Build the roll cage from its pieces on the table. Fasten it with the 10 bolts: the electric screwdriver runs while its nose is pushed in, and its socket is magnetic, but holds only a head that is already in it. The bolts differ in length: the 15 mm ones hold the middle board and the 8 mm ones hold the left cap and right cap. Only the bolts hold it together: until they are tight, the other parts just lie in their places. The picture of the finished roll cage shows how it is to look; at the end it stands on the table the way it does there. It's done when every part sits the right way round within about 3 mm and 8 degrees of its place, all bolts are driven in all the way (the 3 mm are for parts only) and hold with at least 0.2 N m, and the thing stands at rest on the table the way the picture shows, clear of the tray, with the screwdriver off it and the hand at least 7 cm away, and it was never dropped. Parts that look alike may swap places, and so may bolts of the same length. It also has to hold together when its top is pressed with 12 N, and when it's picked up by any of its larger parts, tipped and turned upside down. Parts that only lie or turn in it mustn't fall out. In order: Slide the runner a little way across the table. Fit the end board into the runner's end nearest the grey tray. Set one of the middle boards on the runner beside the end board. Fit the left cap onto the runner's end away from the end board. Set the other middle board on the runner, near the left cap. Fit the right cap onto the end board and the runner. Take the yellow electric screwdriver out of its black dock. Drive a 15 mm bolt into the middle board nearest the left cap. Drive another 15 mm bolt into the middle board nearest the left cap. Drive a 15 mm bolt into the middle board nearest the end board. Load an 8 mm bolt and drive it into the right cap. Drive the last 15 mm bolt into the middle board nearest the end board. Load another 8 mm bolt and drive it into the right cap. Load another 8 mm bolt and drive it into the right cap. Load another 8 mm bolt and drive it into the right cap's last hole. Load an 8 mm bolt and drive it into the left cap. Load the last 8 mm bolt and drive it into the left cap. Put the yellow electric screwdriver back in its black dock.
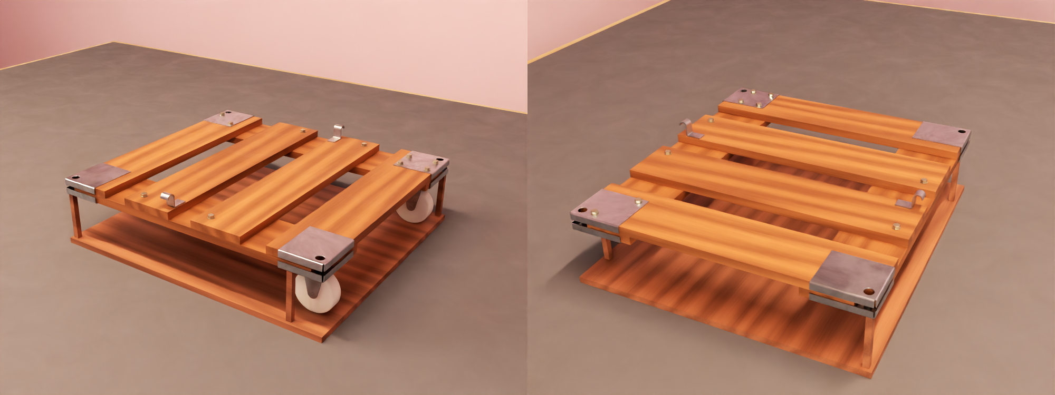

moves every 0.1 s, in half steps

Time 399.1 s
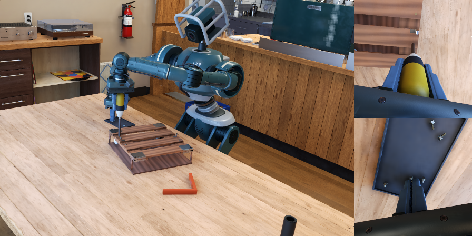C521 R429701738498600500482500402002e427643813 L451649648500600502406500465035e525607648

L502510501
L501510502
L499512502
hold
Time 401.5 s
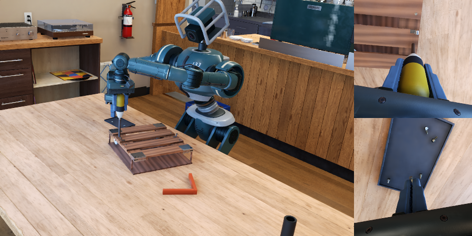C521 R431693737502600496479497402002e426640814 L451650648500600502406500465035e525607648

R531472449472520467500
R542480436464528456500
R545482431463530450500e508508512 L500512500
R543482431462528448500 Le499512498
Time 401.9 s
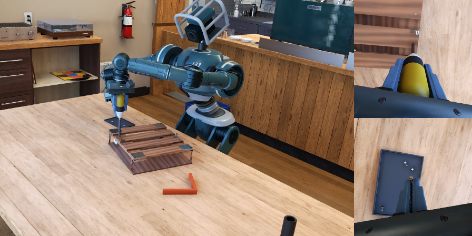C521 R439688724528592471460484410002e427642815 L451650648500600502406500465035e525607648

R542482430463526444500
R544482429466526441500
R542478430468524439500
R541480434471520442500
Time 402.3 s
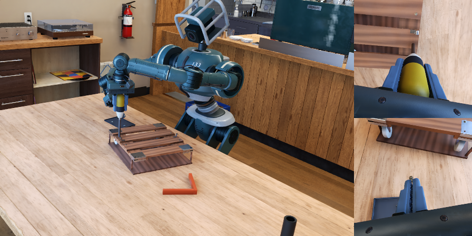C521 R447684711550568446439484422002e429649815 L451651648500600502406500465035e525608647

R537482441476516445500
R531482449479512450500
R523486464483508463500
R514494477490504478500
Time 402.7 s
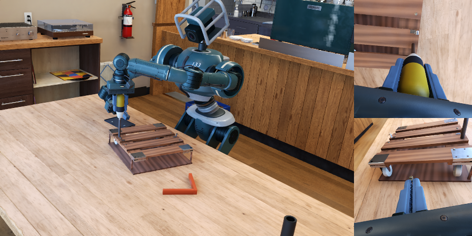C521 R455680699564532431427498431002e433659811 L451651648500600502406500465035e525608647

R505498490495502489500
hold
R500500500 L498512501
hold
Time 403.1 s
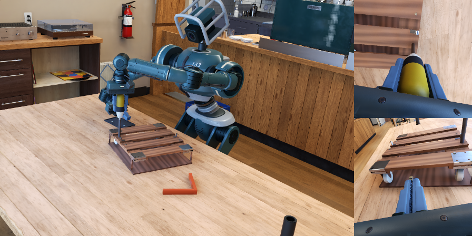C521 R455679698565527429426500432002e434661810 L451651648500600502406500465035e525608648

L500510500500500500500
L500510500
hold
hold
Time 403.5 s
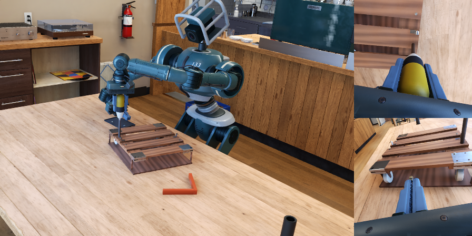C521 R455679698565528429427500432002e434661810 L451651648500600502407500464035e525608647

hold
hold
hold
L500512500
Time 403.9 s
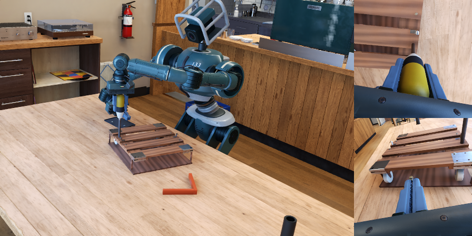C521 R455679698565528429427500432002e434661810 L451651648500600502407500464035e525608647

hold
hold
hold
hold
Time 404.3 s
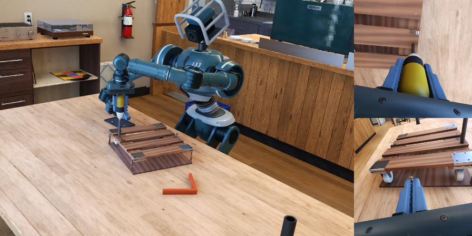C521 R455679698565528429427500432002e434661810 L451651648499600501407500464035e525608647

hold
hold
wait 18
L498510501
L498506501
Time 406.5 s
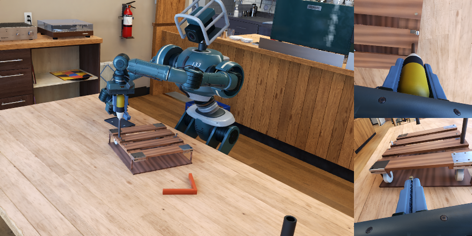C521 R455679698565528429427500432002e434661810 L451651648500600501407500464035e525608647

L498502501
L500492500
L500478500
L500462506
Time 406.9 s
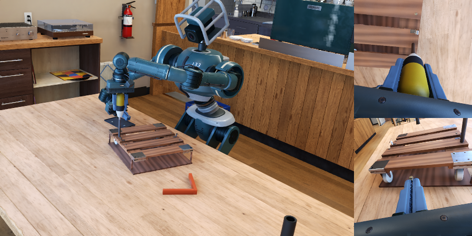C521 R455680698565528429427500432002e434661810 L451648648500600502407501464035e525608648

L501446516
L504454534
L504466551
L505478576
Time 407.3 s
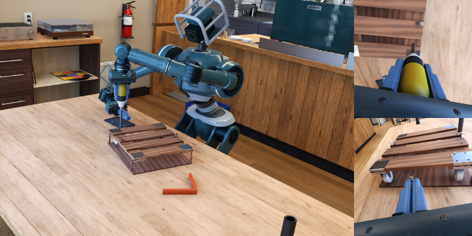C521 R455679698565528429427500432002e434661810 L451640656500600501407500464035e524603650

L507486596
L508492606
L510494605
L510494601
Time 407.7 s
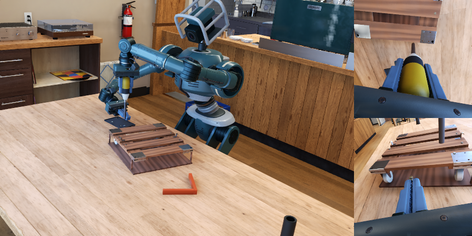C521 R455679698565528429427500432002e434661810 L453638678500600501406500465035e522601652

L508496593499500498500
L508498587
L508502579
L506508558
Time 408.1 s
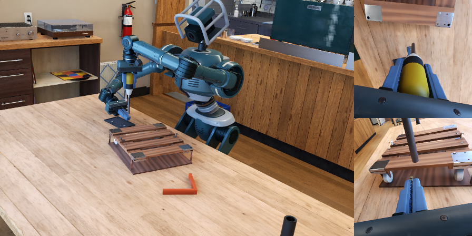C521 R455679698565528429427500432002e434661810 L455638694501600501406501465035e518600657

L502512537
L501514516
L501510504
hold
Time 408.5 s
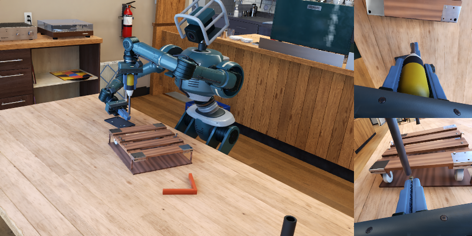C521 R455679698565528429427500432002e434661810 L455641699501600501407501465035e517601658

L499500498
L500500500
hold
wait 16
L498502501
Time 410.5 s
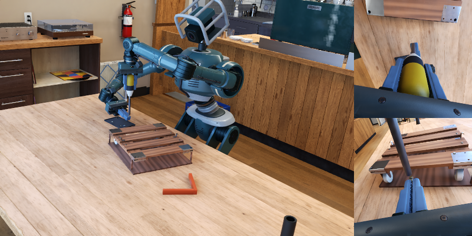C521 R455679698565528429427500432002e434661810 L455642699501600501407501465035e517601658

L498506499
L498508499
hold
L500502500
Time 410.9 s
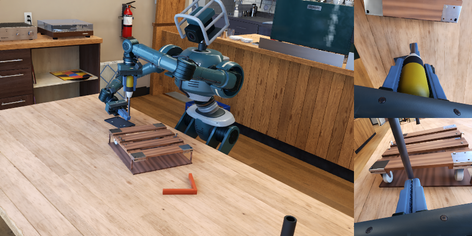C521 R455679698565528429427500432002e434661810 L455643698501600501407501465035e517602658

L502502499500502500500
L502504499500514500500
L502504501500530500500
L502502501500538500500
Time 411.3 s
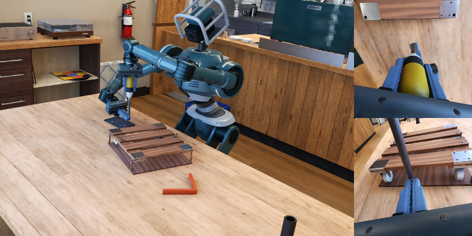C521 R455680698565528430427500432002e434661810 L455644698500600501402501478035e517603658

L501500502500540500500
L501500502500540500500
L499502502500540500500
L500500500500540500500
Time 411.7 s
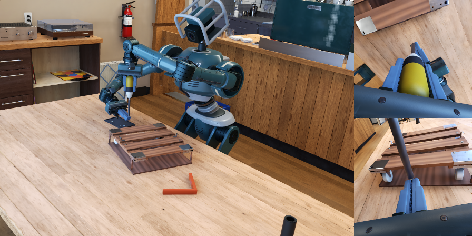C521 R455680698565528429427500432002e434661810 L455644699501600500400501507035e516603658

L502500499502540499500
L502502499502538499500
L502502499500540500500
L500500500500540500500
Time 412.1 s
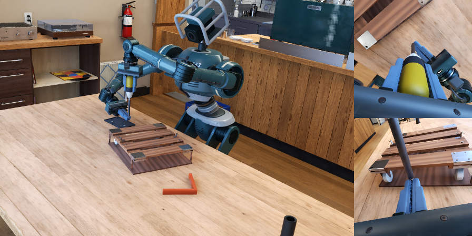C521 R455680698565528429427500432001e434661810 L455644699501600501407501536035e516604658

L500500500500540500500
L502500499500538500500
L502502501500540500500
L502500499500540500500
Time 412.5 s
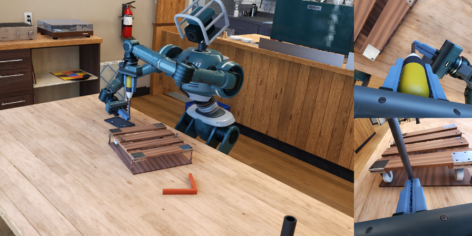C521 R455680698565528429427500432001e434661810 L456644698501600500419501558035e516605658

L500500500500540500500
L500500500500538500500
L500500500500538500500
L502500499500540500500
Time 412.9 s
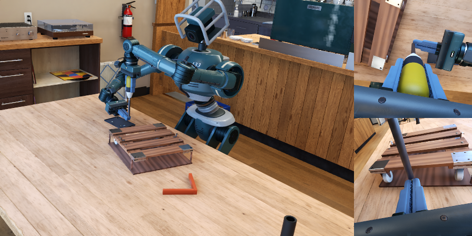C521 R455680698565528429427500432002e434661810 L456644698501600500442501581035e516606658

L502502499500540500500
L500502500500540500500
L500500500500538500500
L500498500500524500500
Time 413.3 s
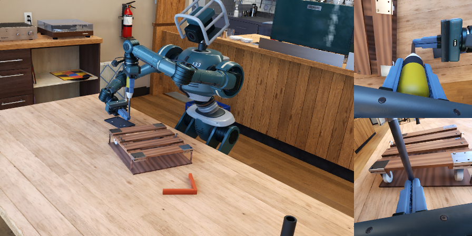C521 R455679698565528429427500432001e434661810 L456644698501600500466501594035e516606658

hold
hold
L500498500500500500500
hold
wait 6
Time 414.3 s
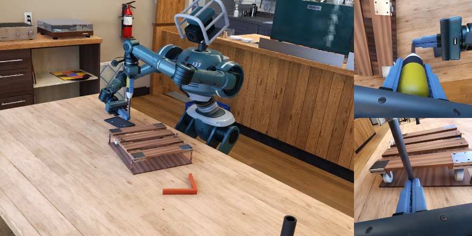C521 R455679698565528429427500432001e434661810 L456644698501600500468501595035e516607658

hold
R500500500500500500515
hold
hold
hold
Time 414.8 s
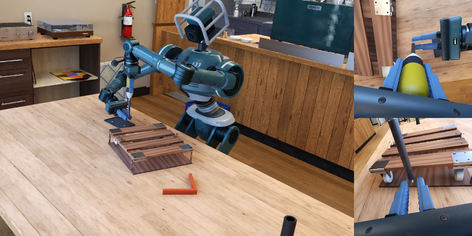C521 R455679698565528429427500432016e434661810 L456644698501600500468501595035e516607658

hold
R497498505
R491496513
R482494524506502500500 L499496496500498500500
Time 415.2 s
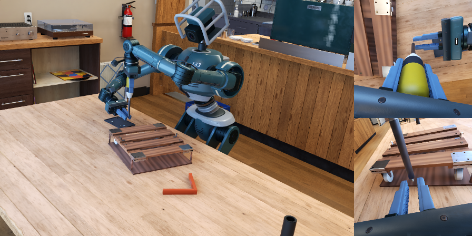C521 R454679699565528429427500432016e434660811 L456644698501600500468501595035e516606658

R474494532513504501500 L495494491500492500500e504490499
R468496540530508502500 L491486477500480500500e506476498
R467502545545512504500 L483480463500470500500
R468510547560518506500 L473474441500460500500
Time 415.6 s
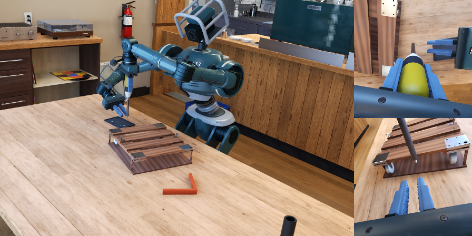C521 R448678707561542433423512438016e432651817 L454642694501600500456501590035e516603658

R468518547569526507500 L464474425500452500500
R470518546572532511500 L461480415500458500500
R470516548570536513500 L464492419499472502500
R468514549567540516500 L467502428499486502500
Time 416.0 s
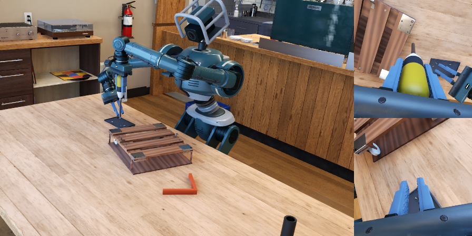C521 R443682716546572448412529462016e428640818 L447638679502600501434500575035e516602659

R467514551564544519500 L470508440
R467514551560548522500 L478508459
R467514551557550525500 L486506475
R470514548550548527500
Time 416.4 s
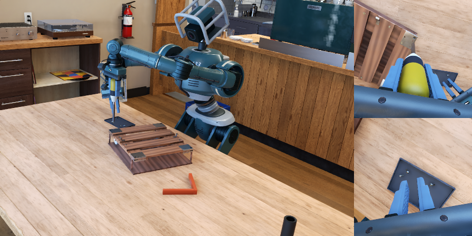C521 R435685728518596479403521512016e426636815 L441640668501600501431500572035e513603662

R475516543541542526500
R482522530529530521500 L500498500
R487528518518518513500
R494526508510508505500
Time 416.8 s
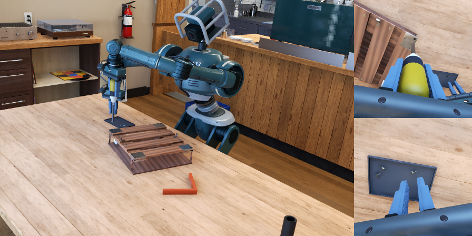C521 R430688734501600497407502536016e425637810 L441640667501600500431500572035e513603662

R499518502
R502510499
hold
hold
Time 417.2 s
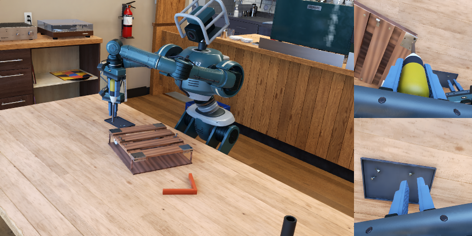C521 R430692735500600500407500538016e425638810 L441640667501600500431500572035e513603662

hold
hold
hold
hold
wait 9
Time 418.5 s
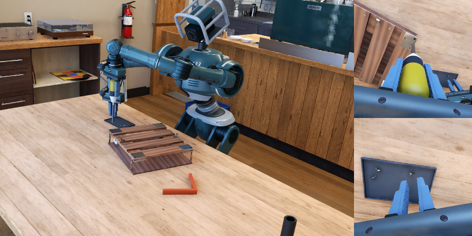C521 R430692735500600500407500537016e425638810 L441640667501600500431500572035e513603662

hold
hold
hold
hold
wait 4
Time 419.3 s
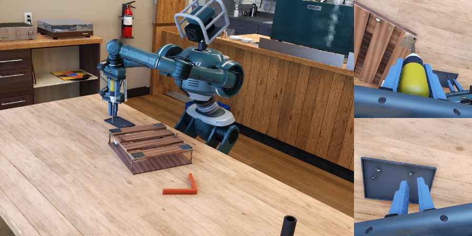C521 R430692735500600500407500537016e425638810 L441640667501600500431500572035e513603662

hold
hold
hold
hold
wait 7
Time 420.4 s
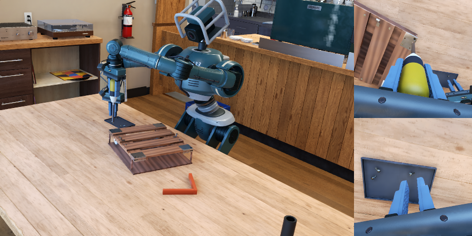C521 R430692735500600500407500537016e425638810 L441640667501600500431500572035e513603662

hold
hold
hold
hold
hold
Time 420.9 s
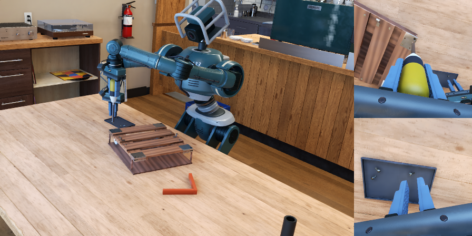C521 R430692735500600500407500537016e425638810 L441640667501600500431500572035e513603662

hold
hold
hold
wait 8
R500502500500502500500
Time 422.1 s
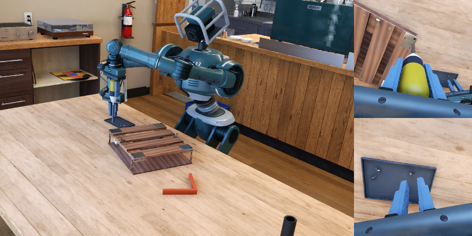C521 R430692735500600500407500538016e425638810 L441640667501600500431500572035e513603662

R500508500 L501500502
R500516500500502500500 L501504502
R500524500500504500500 L501510502
R499526498 L502514501
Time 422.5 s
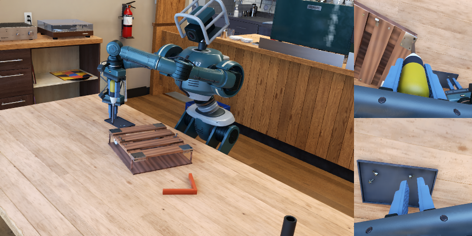C521 R430696735500600500408500540016e425639810 L441642668501600500431500572035e513603662

R499524498498504501500 L502518501
R500516500 L505522503
R498508501 L503520503499500498500
L502514501
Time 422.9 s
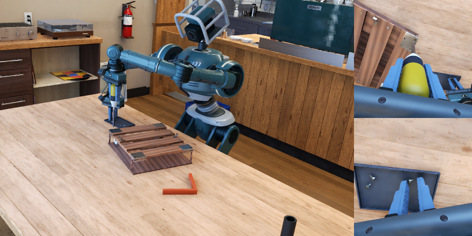C521 R430699734500600500409500541016e425640810 L442646668501600500431501572035e514606660

L501508502
L501504502
hold
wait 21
R500502500 L499498498
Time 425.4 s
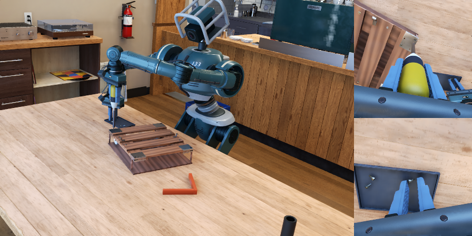C521 R430699734500600500409500541016e425640810 L442647668501600500431501572035e514606660

R502504499 L499500498
R502508499 L499502498
R502510501 L499502498
R501508502
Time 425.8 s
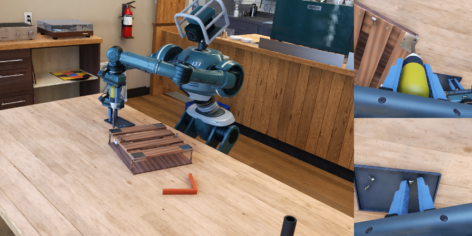C521 R430700734500600500409500541016e425641810 L441648668501600500431501572035e514607660

L501500502
hold
R500500500500500500493 L501502502
hold
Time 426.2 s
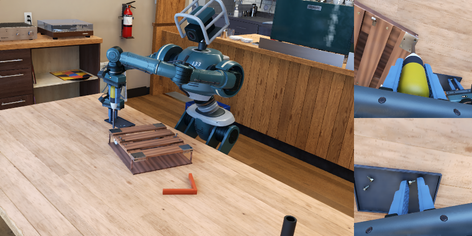C521 R430701734500600500409500541016e425641810 L441648668501600500431501572035e514607660

L500500500
hold
L502498499
R500500500500500500497
hold
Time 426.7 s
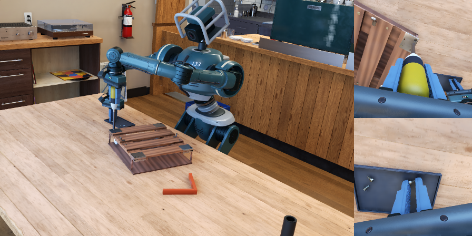C521 R430701734500600500409500541011e425641810 L442649668501600500431501572035e514607659

L500498500
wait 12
L500502500
L500506500
L500510500
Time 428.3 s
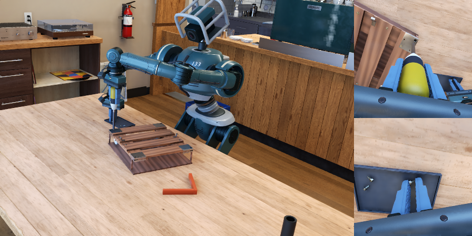C521 R430700734500600500409500541011e425641810 L442649668501600500431501572035e514607659

L500512500
hold
hold
L499510498
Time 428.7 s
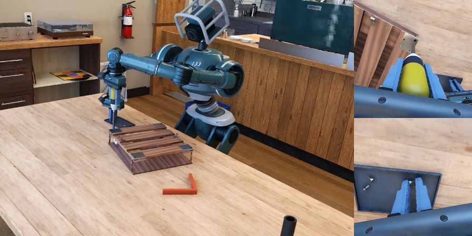C521 R430701735500600500409500541011e425641810 L442650668501600500431501572035e514608659

hold
L502510499
hold
L501510502
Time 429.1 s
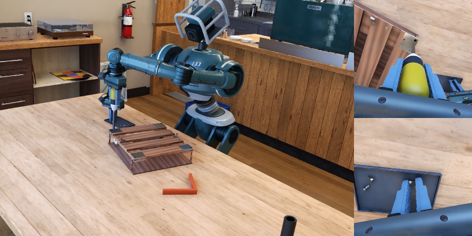C521 R430700735500600500409500541011e425641810 L442650668501600500431500572035e515608658

hold
L499510502
L498510501
L498510501502500499500
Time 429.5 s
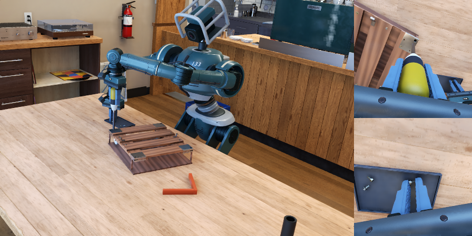C521 R430700734500600500409500541011e425641810 L442650668501600500431501572035e514608659

L500510500
L500510500
hold
hold
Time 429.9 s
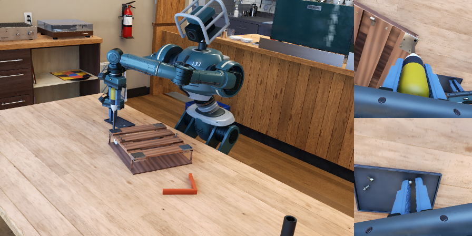C521 R430700734500600500409500541011e425641810 L442650668501600500431501572035e514608659

hold
hold
L500510500
hold
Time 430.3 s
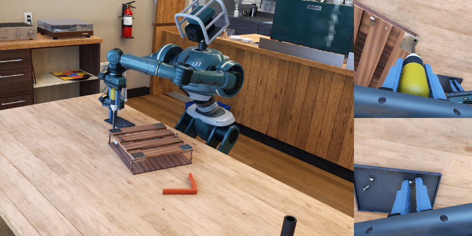C521 R430700734500600500409500541011e425641810 L442650668501600500431501572035e514608659

hold
L500510500
L500512500
hold
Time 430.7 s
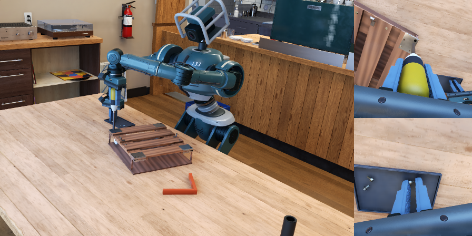C521 R430700734500600500409500541011e425641810 L442651668501600500431500572035e514608658

R500500500
R500496500
R500490500
R500484500
